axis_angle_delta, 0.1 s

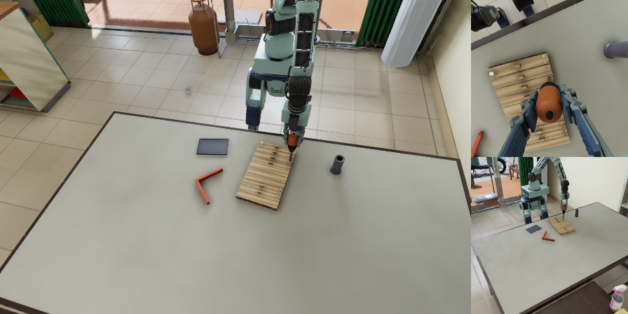R 461 123 160, 0 1 -100, 14 99 1, 37. Base. Camera 1201 130 1025, -57 -20 -80, -23 97 -8

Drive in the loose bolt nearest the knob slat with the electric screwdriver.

position: -0.1 0.0 -0.4; rotation: 0.81 0.54 0.23 0.1; gripper: 2.7
